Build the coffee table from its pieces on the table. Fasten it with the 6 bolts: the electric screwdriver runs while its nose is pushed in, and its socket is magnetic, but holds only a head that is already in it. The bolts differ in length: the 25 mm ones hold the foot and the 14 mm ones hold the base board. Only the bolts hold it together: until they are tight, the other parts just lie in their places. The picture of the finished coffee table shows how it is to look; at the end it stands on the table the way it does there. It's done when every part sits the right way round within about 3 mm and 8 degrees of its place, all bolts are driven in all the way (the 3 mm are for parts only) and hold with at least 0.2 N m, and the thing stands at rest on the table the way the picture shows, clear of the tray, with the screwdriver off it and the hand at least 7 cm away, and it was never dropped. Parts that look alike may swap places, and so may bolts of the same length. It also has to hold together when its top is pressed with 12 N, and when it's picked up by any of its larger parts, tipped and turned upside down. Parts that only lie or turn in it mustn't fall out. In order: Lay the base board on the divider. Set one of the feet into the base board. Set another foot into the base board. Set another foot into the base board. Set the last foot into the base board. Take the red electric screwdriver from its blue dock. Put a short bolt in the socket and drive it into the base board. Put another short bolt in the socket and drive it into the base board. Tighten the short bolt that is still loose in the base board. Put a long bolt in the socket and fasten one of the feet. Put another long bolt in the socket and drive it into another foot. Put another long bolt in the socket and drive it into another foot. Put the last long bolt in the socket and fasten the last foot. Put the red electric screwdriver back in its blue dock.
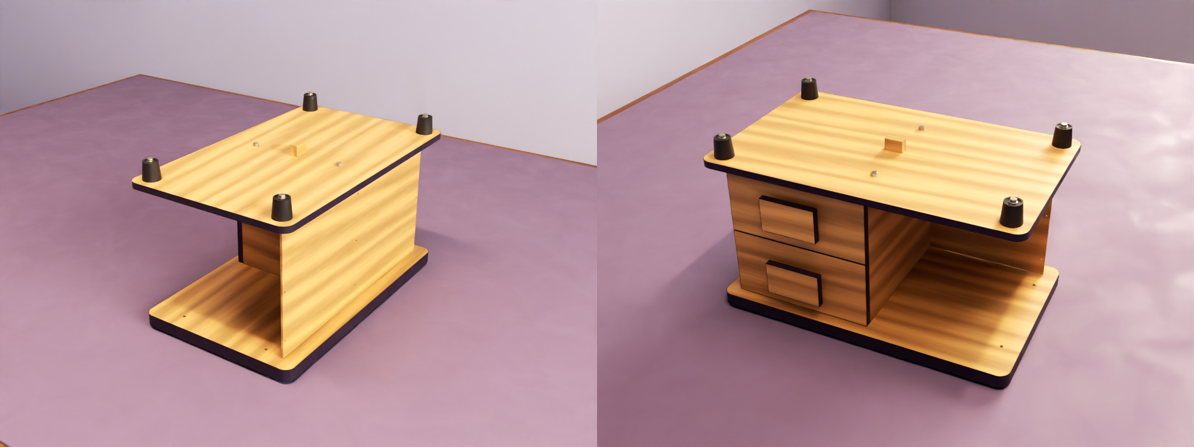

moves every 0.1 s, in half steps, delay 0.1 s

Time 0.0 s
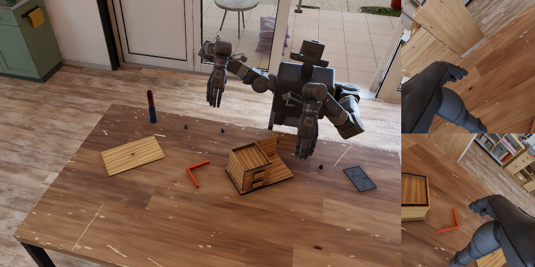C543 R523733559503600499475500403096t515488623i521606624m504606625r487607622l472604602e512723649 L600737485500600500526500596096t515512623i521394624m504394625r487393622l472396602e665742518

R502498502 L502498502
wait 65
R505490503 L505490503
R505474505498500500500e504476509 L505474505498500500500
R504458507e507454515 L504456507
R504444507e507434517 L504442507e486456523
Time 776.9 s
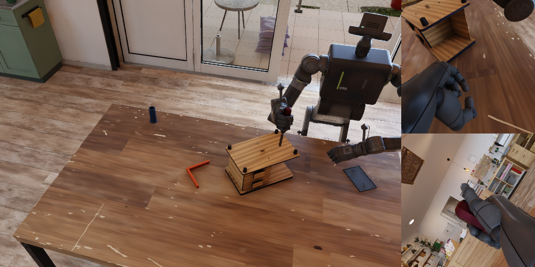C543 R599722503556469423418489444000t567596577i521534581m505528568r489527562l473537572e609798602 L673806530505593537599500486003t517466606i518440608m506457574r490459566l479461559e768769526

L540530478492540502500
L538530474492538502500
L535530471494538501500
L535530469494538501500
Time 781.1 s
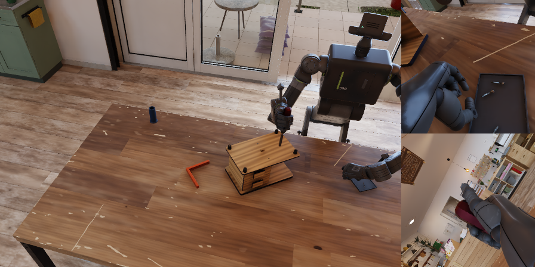C543 R599722504556469423418489444000t567596577i521534581m505528568r489527562l473537572e609798602 L690822513519596521573501432005t517468606i518438608m506457574r490459566l479461559e760768524

L535514532500504500500
L533518530500504500500
L525522524
L515518511
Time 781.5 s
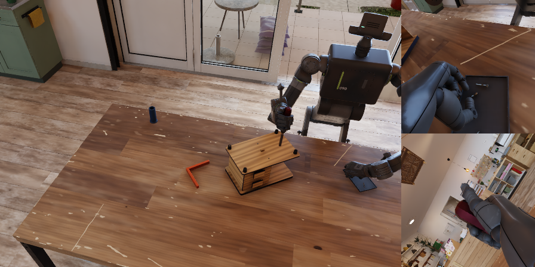C543 R599722504556469423418489444000t567596577i521534581m505528568r489527562l473537572e609798602 L696826519519596521572501430005t517468606i518438608m506457574r490459566l479461559e767769526

L505516505
L500510502
L500504502
hold
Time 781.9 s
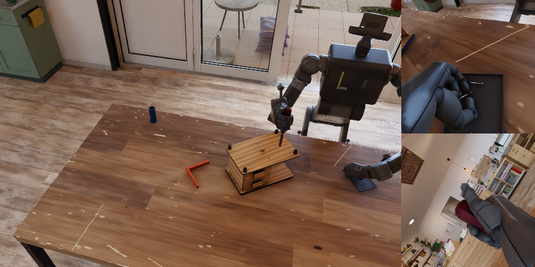C543 R599722504556469423418489444000t567596577i521534581m505528568r489527562l473537572e609798602 L696828519519596521572501430005t517468606i518438608m506457574r490459566l479461559e767771527

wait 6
L500500502
L500504502
L500506502
L502508502
L502506502
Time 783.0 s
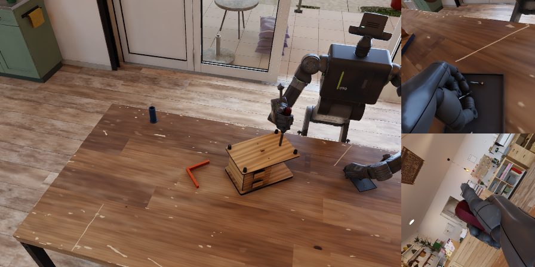C543 R599721504556469423418489444000t567596577i521534581m505528568r489527562l473537572e609798602 L696829519519596521572501430005t518467606i518438607m506457574r490459566l479461559e767771527

hold
Lt499501501
Lt500499501i500502501
L502504502t500494498i500505498m500500498r500500499l500500499
Lt501488495i502510495m500500497r500500497l501500497
Lt501485493i502513493m500500497
Lm500500497r500500497l501499497
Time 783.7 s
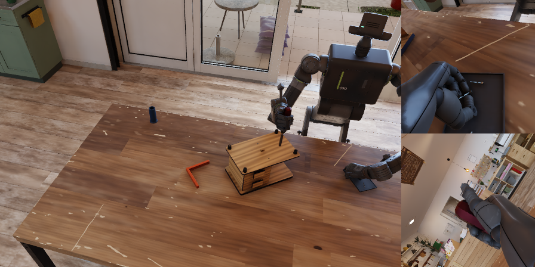C543 R599722503556469423418489444000t567596577i521534581m505528568r489527562l473537572e609798602 L696829519519596521572501430000t519460603i519445604m506457572r490459564l479461558e767771527

L502502502t500495499i501505499m500500497r500500497l501499497
Lt500499500i500501500m500500497
Lt499504502i499497502m500500497r500500497l500500498
L502504502t499503501i499498501l500500499
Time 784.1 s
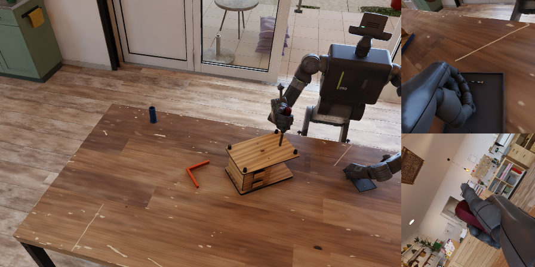C543 R599722504556469423418489444000t567596577i521534581m505528568r489527562l473537572e609798602 L696829519519596521572501430000t519459603i519445605m507457568r490460561l479460554e767771527

Lt500500501i500499500m500500501r500500501l500500501
L502506502t499504503i499497503m500500507r500500506l500501506
Lt500499501i500501501m500500506r500500505l500501505
L503504504t500495499i501505499m500499501r500499500l500500501
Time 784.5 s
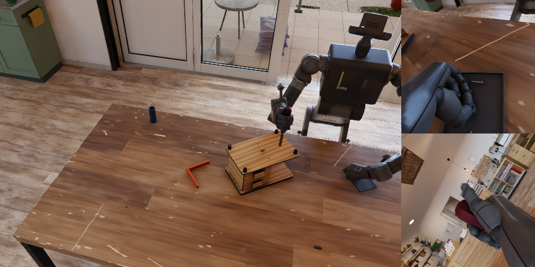C543 R599721504556469423418489444000t567596577i521534581m505528568r489527562l473537572e609798602 L696829519519596521572501430000t519460603i519445605m507457573r490460564l479461558e767771527

Lt500491496i501508497m500500497r500500497l500500497
Lt500493497i501506497r500500497
Lt501492497i502507497m500500497r500500497l501499498
Lt501491496i502508496m500500497r500500497l501499498
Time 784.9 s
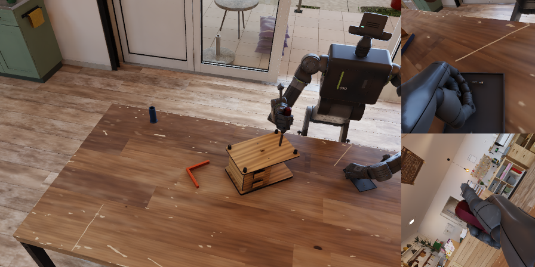C543 R599722504556469423418489444000t567596577i521534581m505528568r489527562l473537572e609798602 L696829519519596521572501430000t518459604i519446605m507457570r490460562l479461555e767771527

Li501509496m500500497l500499498
L503504504t501490495i500510495m500500497r500499498
Lt501489494i500511494l500499498
Lm500499498r500499498
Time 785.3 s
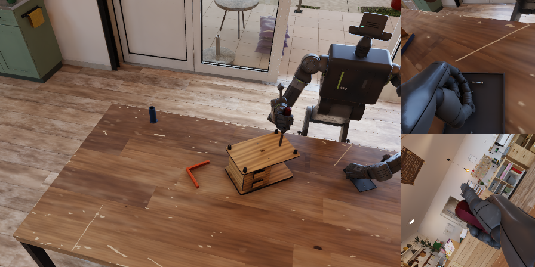C543 R599721504556469423418489444000t567596577i521534581m505528568r489527562l473537572e609798602 L696829519519596521572501430000t518459604i519446606m507457566r490459559l479460553e767771527

Lt502488493m500499498
Li502511493r499499498l500499499
Lm500499498
hold
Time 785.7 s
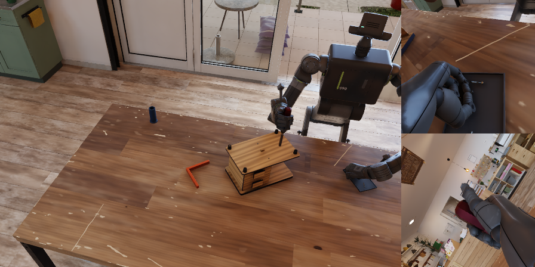C543 R599722504556469423418489444000t567596577i521534581m505528568r489527562l473537572e609798602 L696829519519596521572501430000t518459604i519446606m507455564r490458557l479458551e767771527

Lr500499499
hold
Le472580553
hold
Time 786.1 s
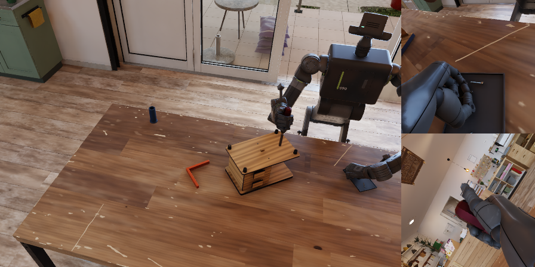C543 R599721504556469423418489444000t567596577i521534581m505528568r489527562l473537572e609798602 L695829519519596520571501430000t518458604i519446606m507455563r490457556l478458551e765775530

hold
hold
L504502501
L504496501
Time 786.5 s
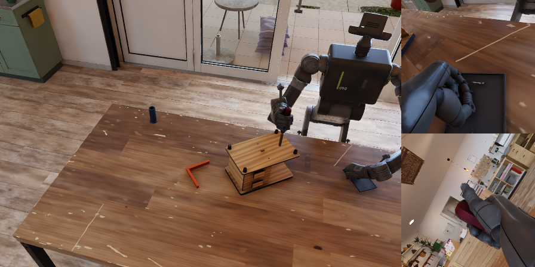C543 R599722504556469423418489444000t567596577i521534581m505528568r489527562l473537572e609798602 L696829519519596521572501430000t518458604i519446606m507455563r490457556l478458551e763781534

L504488501
L504482501
L502478502
L503476504
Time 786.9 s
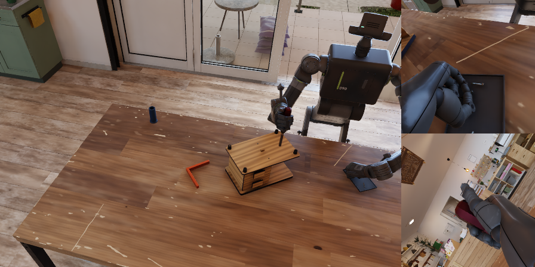C543 R599721504556469423418489444000t567596577i521534581m505528568r489527562l473537572e609798602 L696826519519596521572501430000t518458605i519446606m507455563r490457556l478458551e764780533

L502480502
hold
hold
hold
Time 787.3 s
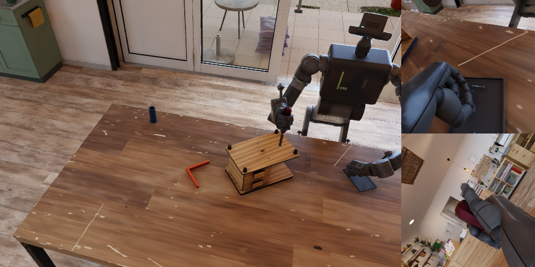C543 R599722504556469423418489444000t567596577i521534581m505528568r489527562l473537572e609798602 L696824519519596521572501430000t518458605i519446606m507455563r490457556l478458551e765779533

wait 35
R510494500 L500488502
R520490500500496502500 L500476502
R544486497500492500500 L502470498503492495500
R568482493500490500500 L500472492510480490500
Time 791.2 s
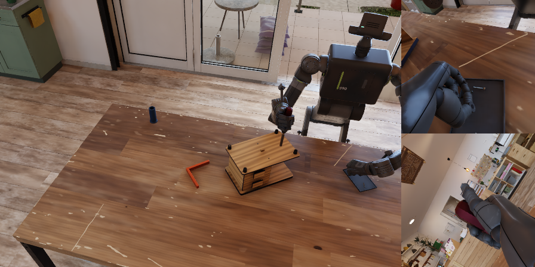C543 R603720503558469425419489442000t567596577i521534581m505528568r489527562l473537572e610798600 L696820519520595522573500432000t518458605i519446606m507455563r490457556l478458551e765778532

R587480489502486502500 L500478488516472489500
R599480486502484502500 L501486485518470488500
R603484486500482502500e521498473 L501490484518468488500
R606490487500482500500e507496484 L499490484520468490500
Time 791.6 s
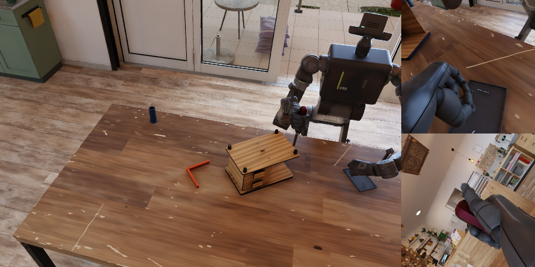C543 R620718500565470430425490435000t567596577i521534581m505528568r489527562l473537572e617799593 L696817517522591536584501446000t518458605i519446606m507455563r490457556l478458551e764778531

R602496488500482502500e496494489 L499490486521468492500
R601500484500482502500e493492485 L499490486519468492500
R599504484500484502500e496492482 L501492485519470492500
R601508486502484500500e503494483 L501492484521470494500
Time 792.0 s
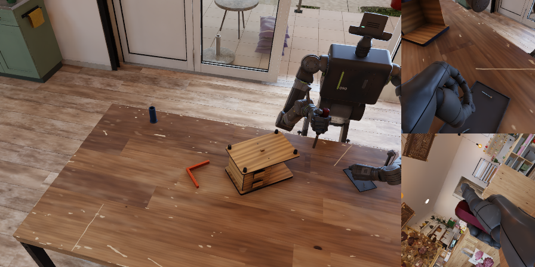C543 R641718497573469439434489426000t567596577i521534581m505528568r489527562l473537572e617797590 L695815514517583553595501468000t518458605i519446606m507455563r490457556l478458551e764778531

R602512488502482500500e501492484 L501492484522468496500
R602514488500482502500e494488481 L501490485522468498500
R599520486500484502500e504492481 L503490485522468498500
R597524487500484502500 L503490485522470498500
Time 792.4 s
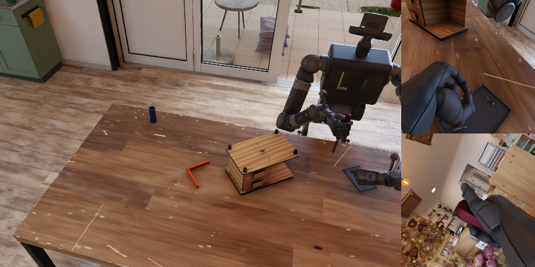C543 R663721494580469448443490418000t567596577i521534581m505528568r489527562l473537572e619796587 L695813511506573569599502490000t518458605i519446606m507455563r490457556l478458551e765779532

R597528487500482502500 L503490485520468500500
R593530488500484502500 L503490485521468502500
R592534490500484502500 L503490485521468504500
R590540492500484502500 L501490485521470504500t502488492
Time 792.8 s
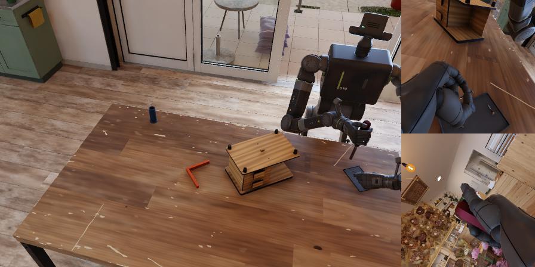C543 R686729491586470459455489412000t567596577i521534581m505528568r489527562l473537572e628797584 L695811508486559579599502516000t518458605i519446606m507455562r490457556l478458551e768781535

R584540493502484500500 L501490485522470506500
R576536493502486500500 L501490485522468506500
R558526495500490502500 L503490485520468508500
R538516498500494502500 L501488485520468510500
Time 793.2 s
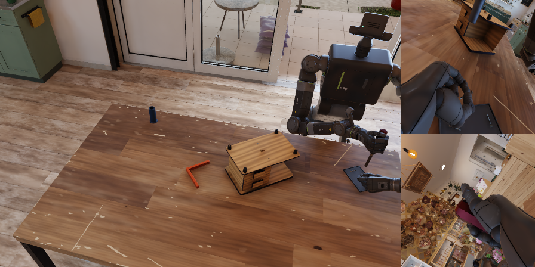C543 R702737489590469468464490407000t567596577i521534581m505528568r489527562l473537572e634797582 L695809504465545582592502538000t518458605i519446606m507455562r490457556l478458551e772784539

R516506501r500501495 L499486486518470511500
R505500503 L499486486518468511500
L501486485519468513500
L501486484519468513500i502510494e520516529
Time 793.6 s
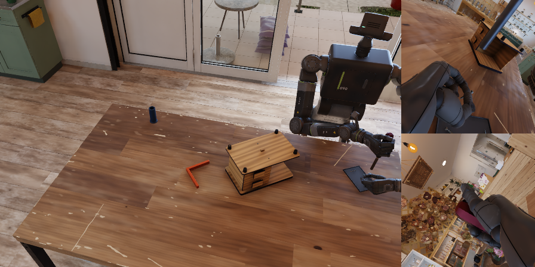C543 R705738489590469469464490407000t567596577i521534581m505528567r489527562l473537572e636797582 L694806501447533578583502556000t519457604i519447605m507455562r490457556l478458551e776788545

L501486484517468515500t501488493i502511494
L499484484515470515500
L498502509495510495500t501487492
Li502512493
